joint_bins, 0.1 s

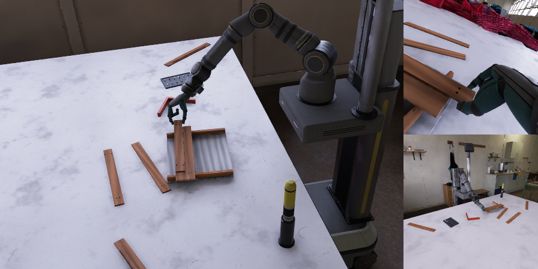R joints 40 53 27 91 54 16 -64, 597 -69 801, 6 42 -91, 99 -10 2, 17, tips 13 18 105, 13 59 105, 6 38 52. Torso joints 512. Base. Camera 678 1388 1802, -9 -80 -59, -98 16 -6

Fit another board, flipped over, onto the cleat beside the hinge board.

127 126 127 129 128 129 129 6 128 128 128 128 128 128 128 128 128 128 128 128 128
